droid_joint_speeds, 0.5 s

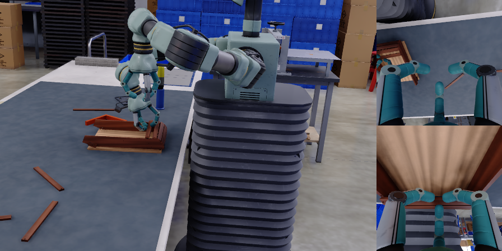R joints 86 15 -101 92 -106 102 -22, 403 -31 54, -37 -3 -93, -39 -90 18, 20, tips 0 -18 132, 15 7 131, -16 9 132. L joints 122 61 -102 124 -107 116 139, 372 290 269, -1 0 -100, -42 91 0, 40, tips 0 28 133, 24 -14 133, -24 -14 133. Torso joints 307. Base. Camera 144 1613 652, 6 -94 -33, -100 -8 5

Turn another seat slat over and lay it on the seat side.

[0.00, 0.00, 0.00, 0.00, 0.00, 0.00, 0.00, 0.83, 0.000, -0.008, 0.001, 0.005, 0.000, 0.001, -0.012, 0.006, 0.004, 0.00, 0.00, 0.00, 0.00, 0.00, 0.00, 0.00, 0.72, 0.000, 0.000, 0.000, 0.000, 0.000, 0.000, 0.000, 0.000, 0.000, 0.000, 0.000, 0.000, 0.000]
